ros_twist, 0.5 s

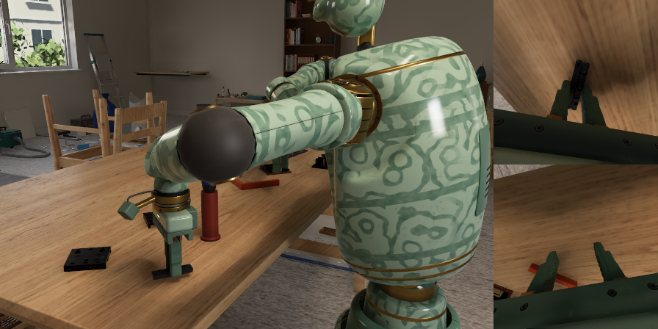R 386 -161 98, 0 0 -100, -4 100 0, 53. L 381 368 25, 1 0 -100, 79 -62 0, 18. Base. Camera -100 1003 427, 44 -86 -25, -89 -46 0

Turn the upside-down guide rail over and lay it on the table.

right_twist: {linear: {x: 0.000, y: 0.000, z: 0.000}, angular: {x: 0.00, y: 0.00, z: 0.00}}
right_gripper: {position: 0.053}
left_twist: {linear: {x: 0.013, y: -0.028, z: 0.143}, angular: {x: -0.18, y: -0.01, z: -0.18}}
left_gripper: {position: 0.000}
cmd_vel: {linear: {x: 0.000, y: 0.000}, angular: {z: 0.000}}
